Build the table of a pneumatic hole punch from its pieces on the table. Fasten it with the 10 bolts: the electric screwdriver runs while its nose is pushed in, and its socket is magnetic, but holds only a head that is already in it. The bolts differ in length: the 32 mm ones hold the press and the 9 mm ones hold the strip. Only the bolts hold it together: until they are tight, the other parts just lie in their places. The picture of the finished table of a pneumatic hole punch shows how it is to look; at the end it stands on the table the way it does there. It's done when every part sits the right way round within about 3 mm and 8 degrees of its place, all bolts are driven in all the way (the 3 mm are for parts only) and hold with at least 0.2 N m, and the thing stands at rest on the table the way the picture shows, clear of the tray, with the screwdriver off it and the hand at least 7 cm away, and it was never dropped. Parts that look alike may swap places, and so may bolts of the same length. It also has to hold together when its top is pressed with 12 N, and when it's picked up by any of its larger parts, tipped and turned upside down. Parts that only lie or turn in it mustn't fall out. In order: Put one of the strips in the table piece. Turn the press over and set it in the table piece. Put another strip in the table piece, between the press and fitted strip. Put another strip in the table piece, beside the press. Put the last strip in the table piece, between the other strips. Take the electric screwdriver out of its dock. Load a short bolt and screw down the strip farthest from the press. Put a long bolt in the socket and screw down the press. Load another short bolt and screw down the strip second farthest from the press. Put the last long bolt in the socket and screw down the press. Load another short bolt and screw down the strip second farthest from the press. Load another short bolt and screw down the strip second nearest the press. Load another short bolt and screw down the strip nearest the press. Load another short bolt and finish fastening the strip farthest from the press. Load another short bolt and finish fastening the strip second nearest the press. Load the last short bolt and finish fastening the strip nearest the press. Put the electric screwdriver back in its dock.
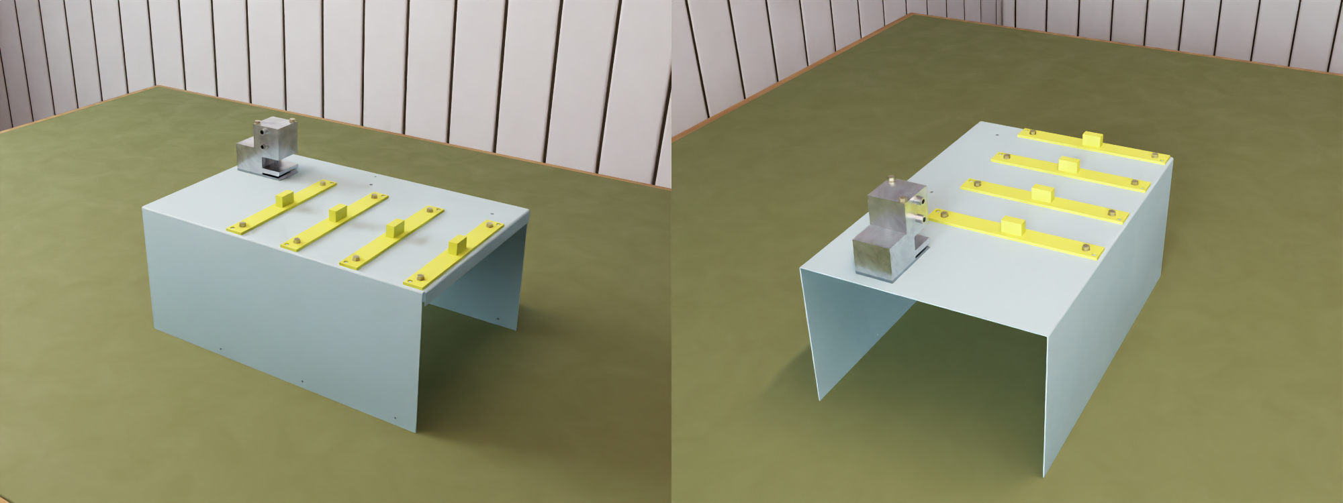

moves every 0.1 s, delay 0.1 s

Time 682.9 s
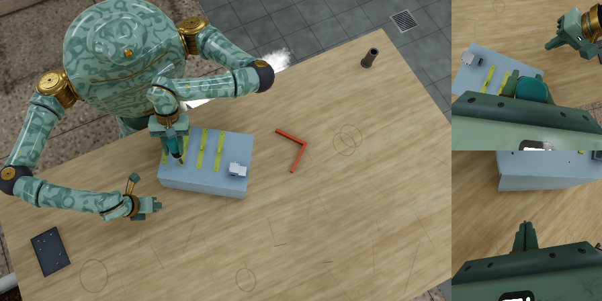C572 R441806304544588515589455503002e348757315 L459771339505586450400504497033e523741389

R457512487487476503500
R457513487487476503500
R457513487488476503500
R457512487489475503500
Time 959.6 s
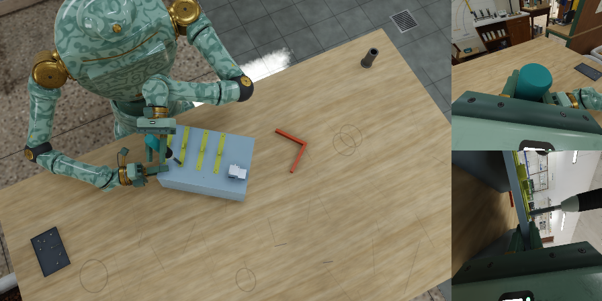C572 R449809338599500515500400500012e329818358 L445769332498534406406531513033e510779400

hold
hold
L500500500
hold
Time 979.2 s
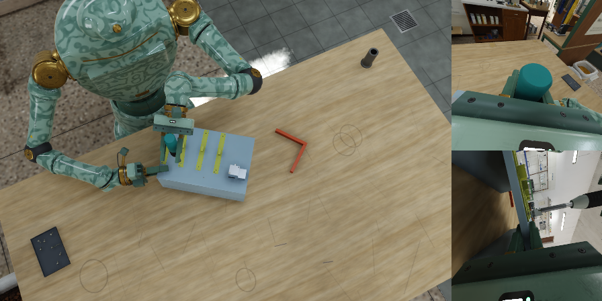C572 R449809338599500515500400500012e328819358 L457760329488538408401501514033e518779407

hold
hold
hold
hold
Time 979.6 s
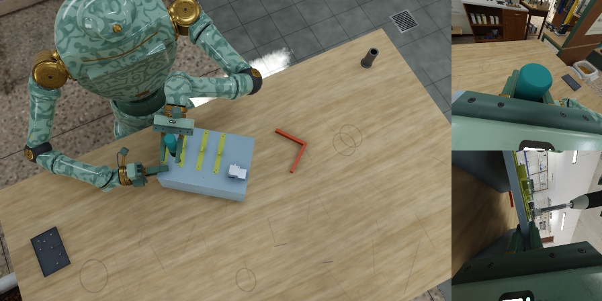C572 R449809338599500515500400500012e328819358 L457760329488538408401501514033e518779407

hold
hold
hold
hold
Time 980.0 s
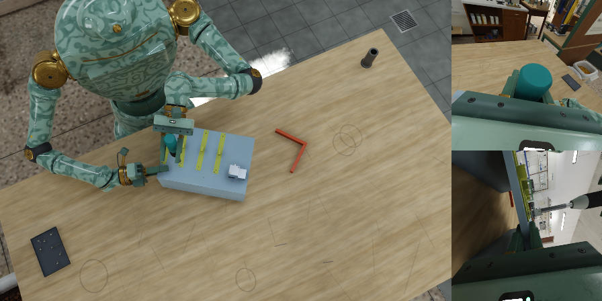C572 R449809338599500515500400500012e328819358 L457760329488538408401501514033e518779407

hold
hold
hold
hold
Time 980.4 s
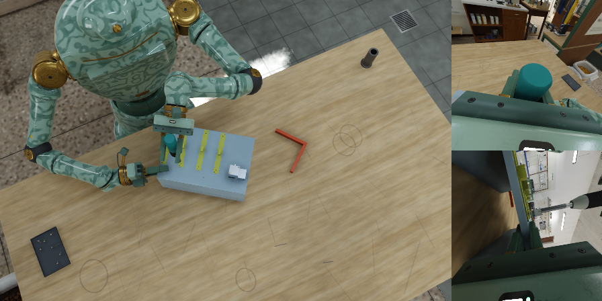C572 R449809338599500515500400500012e328819358 L457760329488538408401501514033e518779407

hold
hold
hold
hold
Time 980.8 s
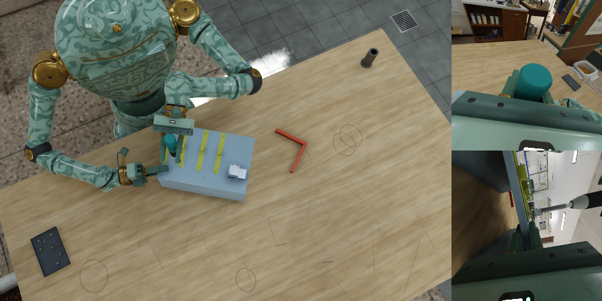C572 R449809338599500515500400500012e328819358 L457760329488538408401501514033e518779407

hold
hold
hold
hold
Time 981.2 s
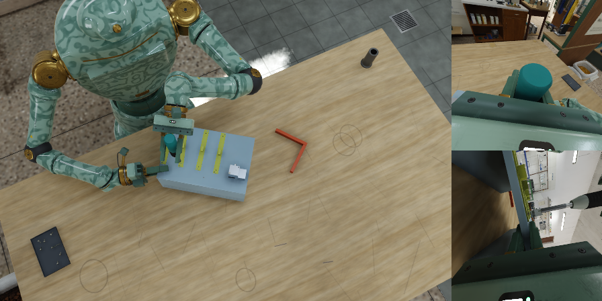C572 R449809338599500515500400500012e328819358 L457760329488538408401501514033e518779407

hold
hold
hold
hold
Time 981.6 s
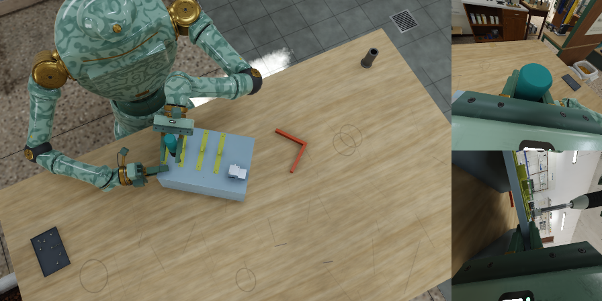C572 R449809338599500515500400500012e328819358 L457760329488538408401501514033e518779407

hold
hold
hold
hold
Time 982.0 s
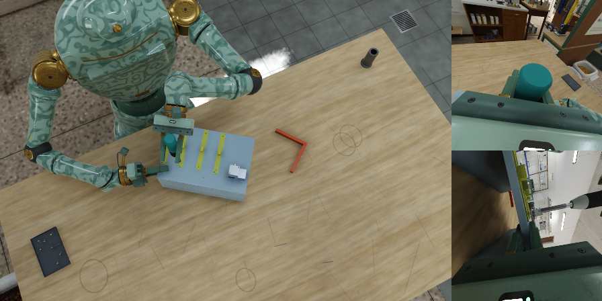C572 R449809338599500515500400500012e328819358 L457760329488538408401501514033e518779407

hold
hold
hold
hold
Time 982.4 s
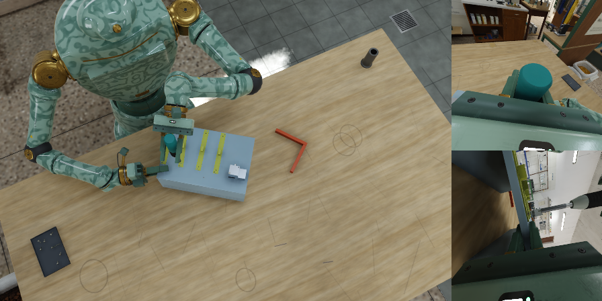C572 R449809338599500515500400500012e328819358 L457760329488538408401501514033e518779407

hold
hold
hold
hold
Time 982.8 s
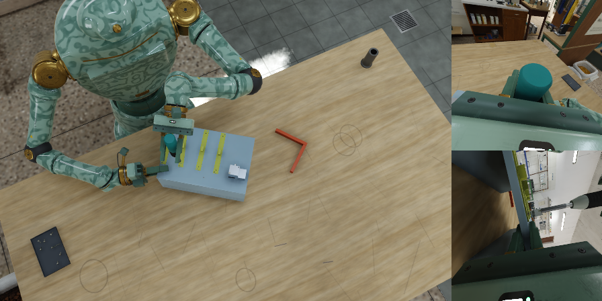C572 R449809338599500515500400500012e328819358 L457760329488538408401501514033e518779407

hold
hold
hold
hold
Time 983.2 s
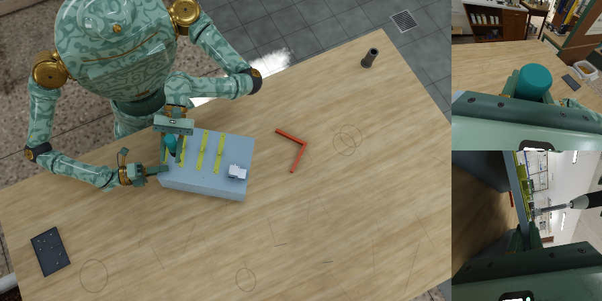C572 R449809338599500515500400500012e328819358 L457760329488538408401501514033e518779407

hold
hold
hold
hold
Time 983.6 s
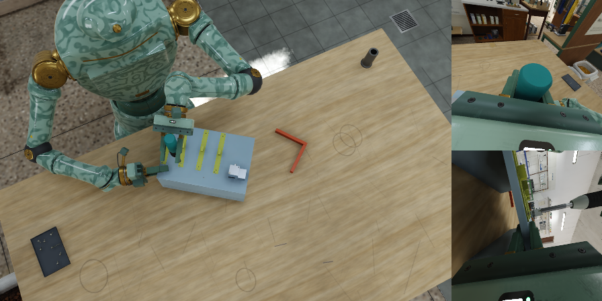C572 R449809338599500515500400500012e328819358 L457760329488538408401501514033e518779407

hold
hold
hold
hold
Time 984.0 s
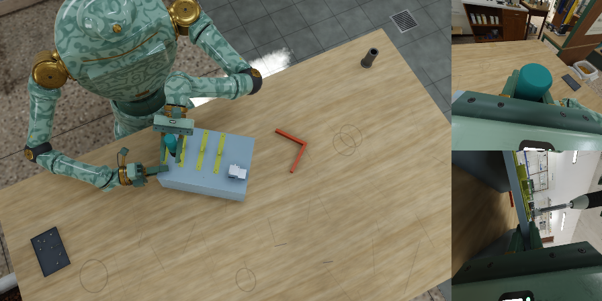C572 R449809338599500515500400500012e328819358 L457760329488538408401501514033e518779407

hold
hold
hold
hold
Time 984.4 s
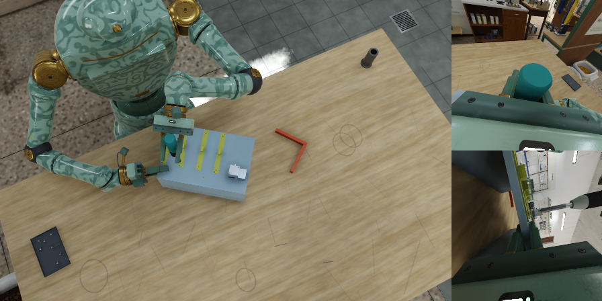C572 R449809338599500515500400500012e328819358 L457760329488538408401501514033e518779407

hold
hold
hold
hold
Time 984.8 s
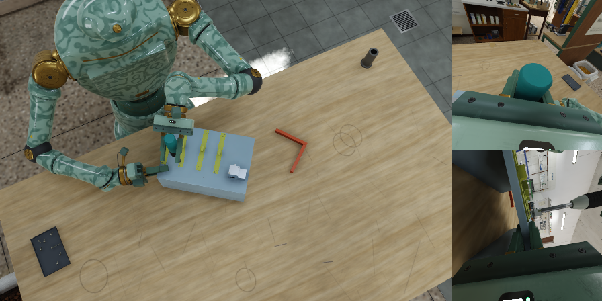C572 R449809338599500515500400500012e328819358 L457760329488538408401501514033e518779407

hold
hold
hold
hold
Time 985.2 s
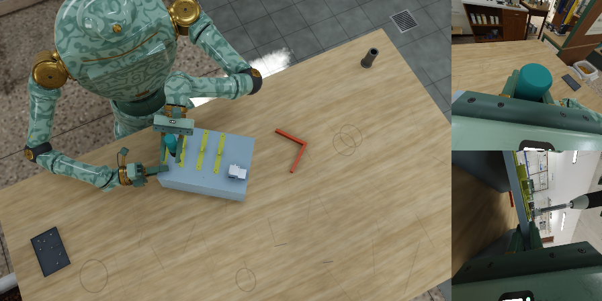C572 R449809338599500515500400500012e328819358 L457760329488538408401501514033e518779407

hold
hold
hold
hold
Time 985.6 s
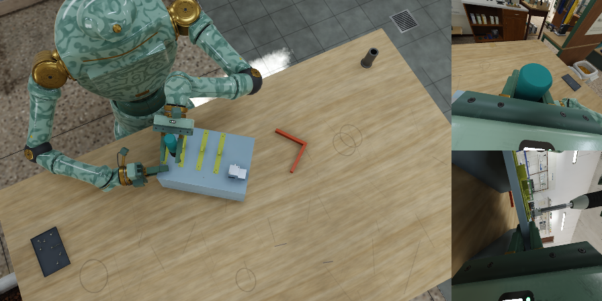C572 R449809338599500515500400500012e328819358 L457760329488538408401501514033e518779407

hold
hold
hold
hold
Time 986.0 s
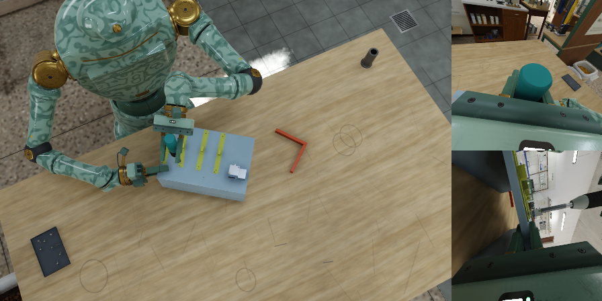C572 R449809338599500515500400500012e328819358 L457760329488538408401501514033e518779407

hold
hold
hold
hold
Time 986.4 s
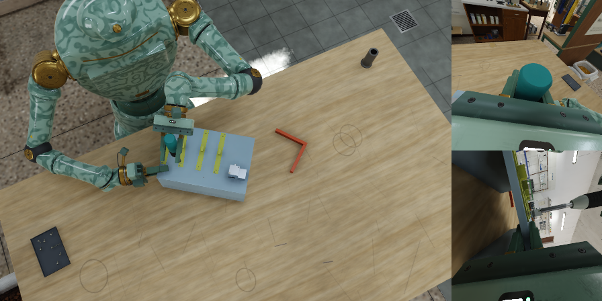C572 R449809338599500515500400500012e328819358 L457760329488538408401501514033e518779407

hold
hold
hold
hold
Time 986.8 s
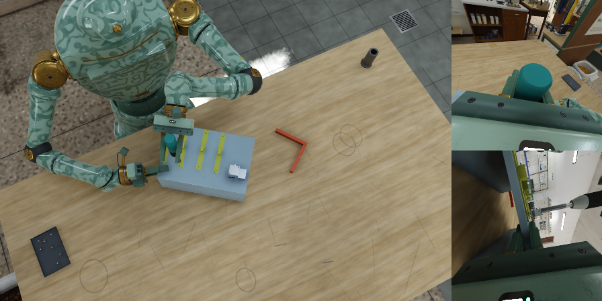C572 R449809338599500515500400500012e328819358 L457760329488538408401501514033e518779407

hold
hold
hold
hold
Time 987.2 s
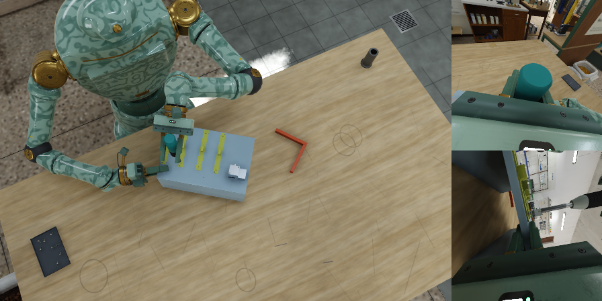C572 R449809338599500515500400500012e328819358 L457760329488538408401501514033e518779407

hold
hold
hold
hold
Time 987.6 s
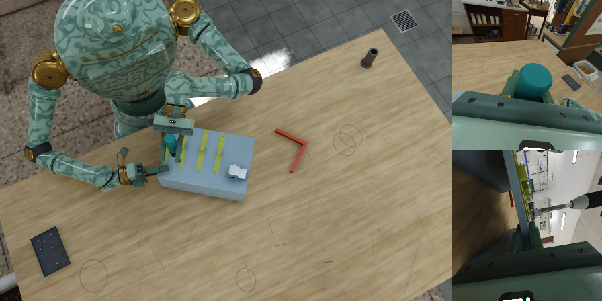C572 R449809338599500515500400500012e328819358 L457760329488538408401501514033e518779407

hold
hold
hold
hold
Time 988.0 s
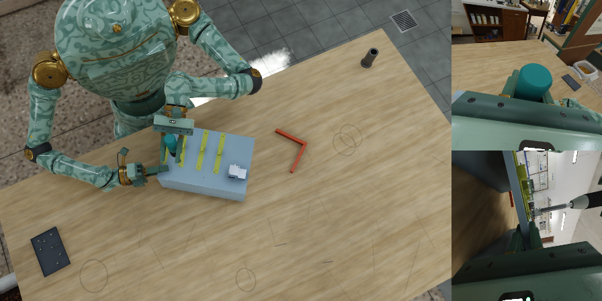C572 R449809338599500515500400500012e328819358 L457760329488538408401501514033e518779407

hold
hold
hold
L500498501
